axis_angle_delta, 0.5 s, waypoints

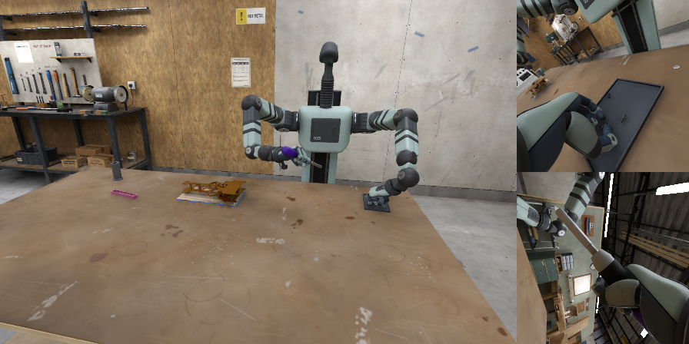R 599 -102 196, 76 50 -42, -1 66 75, 0, tips 30 53 86, 17 30 59, 5 29 58, -8 26 54. L 486 198 1, -25 8 -97, 46 88 -4, 5, tips 15 -27 90, 15 -52 91, 6 -37 61, -8 -34 53. Base. Camera 1588 -126 526, -93 -14 -34, -15 99 0

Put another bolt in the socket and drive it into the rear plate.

right position: -0.1 0.0 0.1; rotation: 0.90 0.43 0.01 0.1; thumb: -0.1 0.2 -0.1; index: 0.1 0.8 -1.1; middle: 0.0 0.8 -1.1; ring: -0.1 0.9 -1.2
left position: 0.1 0.1 1.2; rotation: -0.15 0.15 0.98 2.5; gripper: 0.5; thumb: 0.0 0.0 0.0; index: 0.0 -0.1 0.1; middle: -0.1 0.0 0.2; ring: 0.0 0.1 0.2
base: 0.0 0.0 0.0
